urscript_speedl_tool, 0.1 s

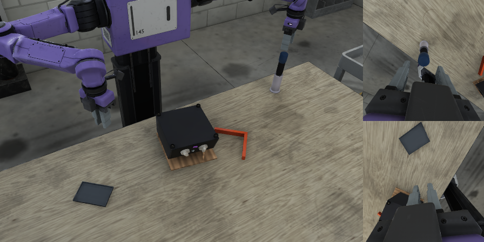R -240 687 735, 1 100 0, -86 0 51, 20. L 450 674 1206, 0 100 0, -51 0 -86, 62. Base. Camera 919, 1 68 73, 100 -1 0

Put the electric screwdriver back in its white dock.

speedl(in_tool([0.000, 0.000, 0.000, 0.00, 0.00, 0.00]), a=5) # right
rq_move(201) # right
speedl(in_tool([0.000, 0.000, 0.000, 0.00, 0.00, 0.00]), a=5) # left
rq_move(87) # left
set_base([0.000, 0.000, 0.00])
